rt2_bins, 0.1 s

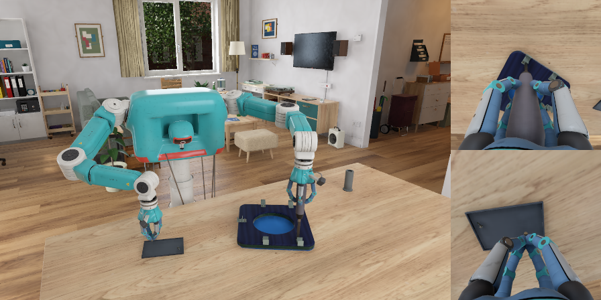R 443 -182 51, 0 0 -100, -88 -47 0, 0, tips 0 -4 123, 5 0 123, 0 6 123, -6 0 123. L 606 322 192, -1 0 -100, 82 -57 -1, 22, tips 0 17 122, 18 0 122, 0 -18 122, -17 0 122. Base. Camera 1446 -210 703, -91 28 -32, 30 95 -2

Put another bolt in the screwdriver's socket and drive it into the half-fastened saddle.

0 129 133 128 133 130 99 255 128 128 128 128 128 128 128 128 128 128 128 128 128 128 127 128 128 128 241 128 128 128 128 128 128 128 128 128 128 128 128 128 128 128
